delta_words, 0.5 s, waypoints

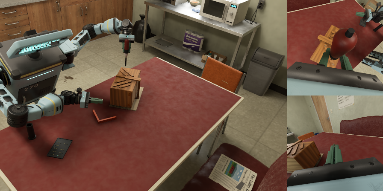R -186 966 1231, 99 11 8, 8 0 -100, 2. L -58 836 1695, 4 70 -71, -100 -1 -7, 33. Base. Camera 1174, 5 59 81, 100 -8 0

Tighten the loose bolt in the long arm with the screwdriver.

R right 0 close 1 L left 18 down 21 away 21 tipaway 0 close 10
